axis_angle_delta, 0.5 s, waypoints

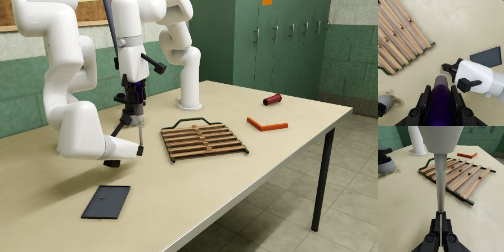R 366 -261 63, -15 88 -44, 99 17 0, 2. L 361 -235 248, 5 3 -100, 36 -93 -1, 36. Camera 1127 -812 512, -64 68 -37, 73 68 -2

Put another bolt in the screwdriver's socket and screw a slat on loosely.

right position: 0.0 0.0 0.0; gripper: 1.5
left position: 0.0 0.0 0.1; rotation: 0.60 0.80 0.00 0.2; gripper: 0.0
